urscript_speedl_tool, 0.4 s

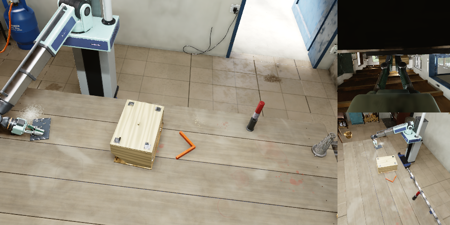R -597 1319 950, 88 48 2, -2 -1 100, 6. Base. Camera 1339, 6 75 65, 100 -8 0

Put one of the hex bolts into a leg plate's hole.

speedl(in_tool([-0.118, -0.008, -0.015, -0.11, 0.13, -0.26]), a=5)
rq_move(255)
set_base([0.000, 0.000, 0.000])
